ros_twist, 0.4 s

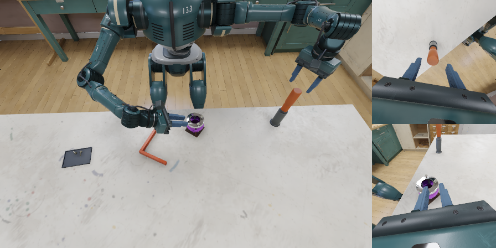R 464 34 127, -22 87 -45, 94 31 14, 26. L 399 473 255, 0 -1 -100, -82 -58 0, 61. Base. Camera 882 43 724, -56 0 -83, 2 100 -1

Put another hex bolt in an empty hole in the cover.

right_twist: {linear: {x: 0.042, y: -0.227, z: -0.004}, angular: {x: -0.54, y: -0.35, z: 0.15}}
right_gripper: {position: 0.023}
left_twist: {linear: {x: 0.000, y: 0.000, z: 0.000}, angular: {x: 0.00, y: 0.00, z: 0.00}}
left_gripper: {position: 0.061}
cmd_vel: {linear: {x: 0.000, y: 0.000}, angular: {z: 0.000}}
